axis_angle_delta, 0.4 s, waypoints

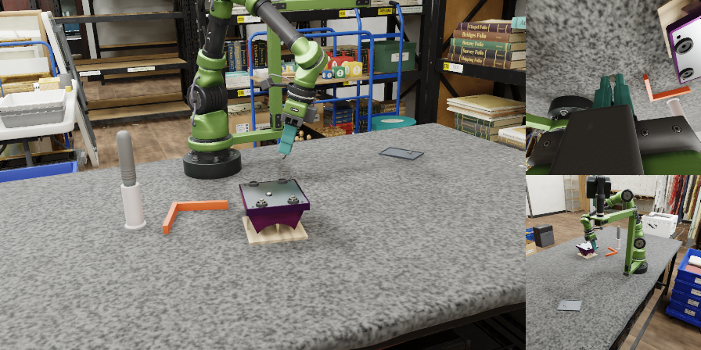R 297 116 132, -15 -25 -96, 85 -52 0, 8. Camera 1345 -289 467, -89 29 -34, 33 94 -4

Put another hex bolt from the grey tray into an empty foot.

position: 5.0 -8.4 0.0; rotation: 0.74 -0.55 -0.40 25.2; gripper: 0.0
